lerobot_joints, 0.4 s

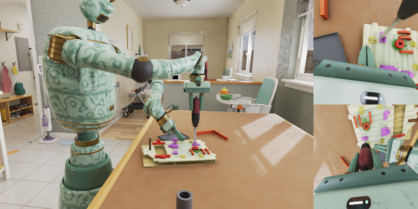R joints 81 5 -68 59 107 -122 -15, 577 -49 203, 1 -1 -100, -96 -27 -1, 34. L joints 72 2 -111 80 49 -92 -42, 515 -15 38, 68 10 -72, 13 -99 0, 2. Torso joints 338. Base. Camera 536 -992 410, -15 97 -20, 99 15 0
{"right_j1.pos": 80.6, "right_j2.pos": 5.4, "right_j3.pos": -67.8, "right_j4.pos": 59.0, "right_j5.pos": 106.8, "right_j6.pos": -122.2, "right_j7.pos": -14.9, "right_grip.pos": 31, "left_j1.pos": 71.6, "left_j2.pos": 1.5, "left_j3.pos": -110.9, "left_j4.pos": 80.2, "left_j5.pos": 49.4, "left_j6.pos": -92.3, "left_j7.pos": -41.7, "left_grip.pos": 2, "t1.pos": 337.9, "forward.pos": 0.0, "left.pos": 0.0, "turn_left.pos": 0.0}

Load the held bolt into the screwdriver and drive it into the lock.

{"right_j1.pos": 83.7, "right_j2.pos": 5.6, "right_j3.pos": -67.7, "right_j4.pos": 59.5, "right_j5.pos": 111.5, "right_j6.pos": -125.9, "right_j7.pos": -11.9, "right_grip.pos": 22, "left_j1.pos": 71.2, "left_j2.pos": 1.4, "left_j3.pos": -111.1, "left_j4.pos": 79.2, "left_j5.pos": 49.5, "left_j6.pos": -90.9, "left_j7.pos": -42.4, "left_grip.pos": 0, "t1.pos": 337.5, "forward.pos": 0.0, "left.pos": 0.0, "turn_left.pos": 0.0}
